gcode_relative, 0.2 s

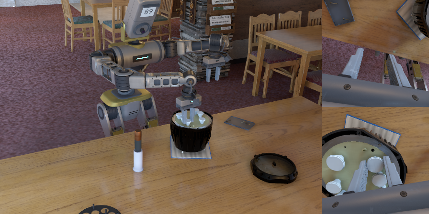R 520 -1 180, 0 2 -100, -5 -100 -2, 31. L 371 270 282, 0 0 -100, -9 -100 0, 46. Base. Camera 1712 -984 991, -74 51 -44, 56 83 2

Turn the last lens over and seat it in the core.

T1 G91 G1 X0.1 Y-0.1 Z2.0 A0.0 B0.0 C0.0 S0.0
